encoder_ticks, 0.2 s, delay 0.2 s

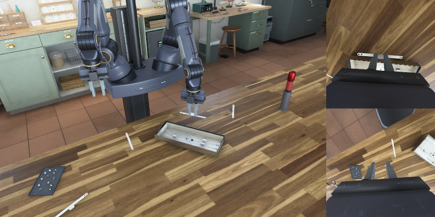R joints -57 16 -83 117 -4 53 -3, 342 -339 274, 0 0 -100, 34 94 0, 30. L joints -38 60 -31 99 14 34 133, 461 69 89, -1 0 -100, 81 58 -1, 17. Torso joints 563. Base. Camera 1277 -508 742, -76 38 -53, 48 87 -6
1402,2227,1107,3375,2007,2647,2018,30,1617,2732,1693,3169,2210,2432,3556,17,563,0,0,2048

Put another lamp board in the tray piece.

1402,2227,1107,3374,2008,2647,2017,30,1537,2827,1704,3032,2235,2508,3643,14,563,0,0,2048
